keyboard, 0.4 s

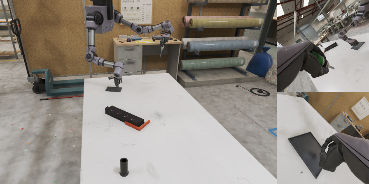R -190 800 1690, 8 100 6, -24 -4 97, 0, tips 15 36 108, 22 57 110, 5 43 74, -11 40 66, -27 38 59. L 250 453 1948, -17 92 -34, 37 38 85, 27, tips 14 -25 124, 22 -67 125, 5 -68 125, -12 -43 56, -28 -40 51. Base. Camera 831, 1 45 89, 100 -2 0

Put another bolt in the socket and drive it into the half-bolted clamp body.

R> a4 f6 s1 L> x15
